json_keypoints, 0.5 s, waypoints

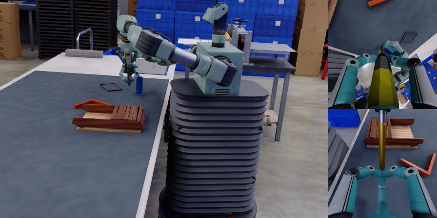R 452 -163 115, 7 82 -57, 84 -36 -41, 0, tips 0 -8 132, 7 4 132, -6 3 131. L 458 -96 240, -4 -49 -87, 90 -40 18, 27, tips 0 21 145, 18 -12 145, -18 -11 146. Base. Camera 482 1782 652, -11 -94 -33, -99 10 5
{"right": {"points": [443.8, -260.5, 184.1, 443.7, -159.0, 119.5, 460.4, -166.2, 111.2], "thumb": [0.0, -8.1, 131.7], "index": [6.7, 4.3, 131.8], "middle": [-6.2, 3.2, 131.2]}, "left": {"points": [463.5, -37.0, 344.3, 479.4, -105.3, 244.1, 437.5, -86.4, 235.5], "thumb": [0.0, 21.1, 145.0], "index": [18.3, -11.9, 145.1], "middle": [-18.4, -10.6, 145.6]}, "base": [0.0, 0.0, 0.000]}

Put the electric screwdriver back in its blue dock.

{"right": {"points": [444.0, -260.7, 184.3, 443.8, -159.1, 119.6, 460.5, -166.3, 111.3], "thumb": [0.0, -6.0, 130.1], "index": [4.1, 2.6, 129.8], "middle": [-2.6, 1.8, 129.0]}, "left": {"points": [462.2, -37.8, 342.3, 464.1, -110.3, 245.4, 452.4, -84.6, 231.2], "thumb": [-1.0, -5.9, 129.0], "index": [-13.7, 10.8, 118.3], "middle": [13.6, 9.4, 121.5]}, "base": [-0.2, 0.0, 0.000]}
